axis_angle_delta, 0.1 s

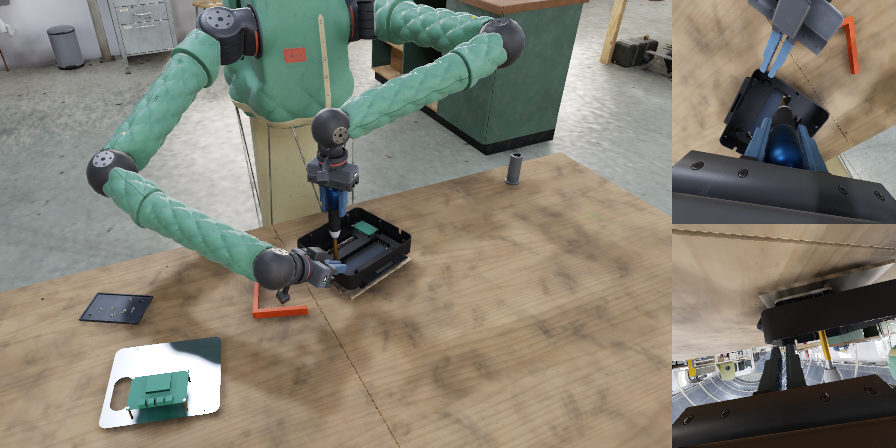R 776 -174 103, -31 82 -48, -94 -35 -1, 7. L 698 -151 216, 0 0 -100, -77 -64 0, 34. Camera 1693 -548 913, -76 31 -57, 39 92 -2

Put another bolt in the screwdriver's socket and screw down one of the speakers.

right position: -0.8 -3.8 1.6; rotation: -0.66 -0.70 0.28 3.6; gripper: 0.9
left position: -0.1 -0.1 4.1; rotation: 0.05 0.48 0.87 1.1; gripper: 0.0
